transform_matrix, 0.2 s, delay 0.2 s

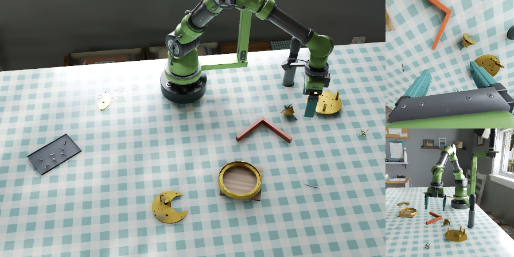R 248 378 894, 5 0 -100, -97 22 -5, 94. Camera 1229 -98 1974, -64 7 -76, 11 99 0
matrix: -0.224 -0.973 0.053 0.248 -0.975 0.224 0.000 0.378 -0.012 -0.051 -0.999 0.894; gripper: 0.094

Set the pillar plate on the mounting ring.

matrix: 0.070 -0.995 0.070 0.181 -0.998 -0.070 -0.003 0.434 0.008 -0.070 -0.998 0.861
